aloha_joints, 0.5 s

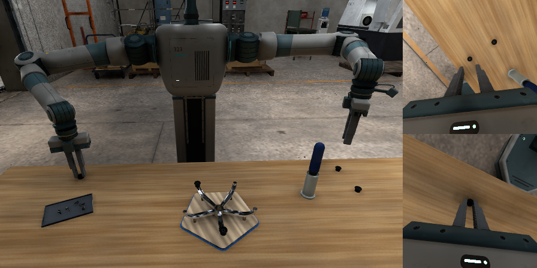R joints 60 81 -85 124 -108 72 -149, 404 -452 23, 0 0 -100, -26 97 0, 16. L joints 73 95 -80 115 -92 84 -94, 395 583 148, 0 0 -100, 91 -42 0, 34. Torso joints 684. Camera 1173 22 586, -89 1 -46, 2 100 -1
[1.278, 1.654, -1.393, 2.009, -1.598, 1.458, -1.647, 0.27, 1.056, 1.416, -1.491, 2.167, -1.892, 1.265, -2.605, 0.13, 0.684]

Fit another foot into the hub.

[1.261, 1.571, -1.360, 2.137, -1.507, 1.416, -1.399, 0.27, 1.127, 1.399, -1.412, 2.215, -1.732, 1.327, -2.557, 0.06, 0.684]
